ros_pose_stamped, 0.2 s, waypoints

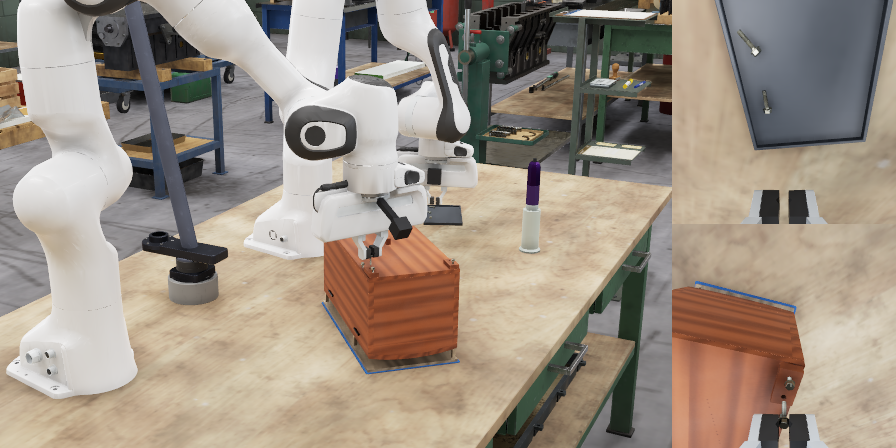R 455 -112 211, 0 0 -100, -54 -84 0, 6. L 251 645 65, 3 -11 -99, 95 31 0, 5. Camera 1131 -1455 757, -46 83 -32, 88 48 -1
right_pose: {position: {x: 0.4553, y: -0.1120, z: 0.2109}, orientation: {x: -0.960, y: 0.281, z: 0.000, w: 0.001}}
right_gripper: {position: 0.0062}
left_pose: {position: {x: 0.2511, y: 0.6451, z: 0.0650}, orientation: {x: 0.588, y: 0.807, z: -0.034, w: 0.045}}
left_gripper: {position: 0.0054}

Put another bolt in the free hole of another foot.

right_pose: {position: {x: 0.4553, y: -0.1120, z: 0.2089}, orientation: {x: -0.960, y: 0.281, z: 0.001, w: 0.001}}
right_gripper: {position: 0.0001}
left_pose: {position: {x: 0.2323, y: 0.6691, z: 0.0500}, orientation: {x: 0.578, y: 0.816, z: -0.010, w: 0.012}}
left_gripper: {position: 0.0077}
